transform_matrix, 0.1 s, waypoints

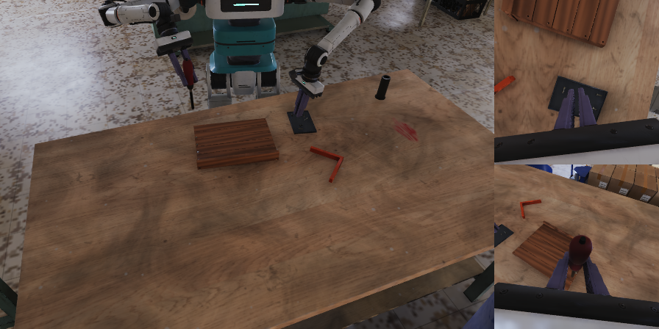R 478 -229 1023, 60 35 -72, 49 -87 0, 29. L 440 191 831, -5 -15 -99, -86 -49 11, 9. Base. Camera 1593 -123 1693, -71 6 -70, 9 100 0
right matrix: 0.625 0.494 0.604 0.478 0.353 -0.869 0.346 -0.229 0.696 -0.003 -0.718 1.023; gripper: 0.029
left matrix: 0.502 -0.864 -0.047 0.440 -0.859 -0.491 -0.145 0.191 0.102 0.113 -0.988 0.831; gripper: 0.009
base: 0.000 0.000 0.000

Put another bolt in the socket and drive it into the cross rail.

right matrix: 0.622 0.500 0.602 0.478 0.357 -0.866 0.350 -0.230 0.696 -0.003 -0.718 1.024; gripper: 0.001
left matrix: 0.552 -0.834 -0.023 0.437 -0.834 -0.552 0.006 0.215 -0.018 0.016 -1.000 0.821; gripper: 0.010
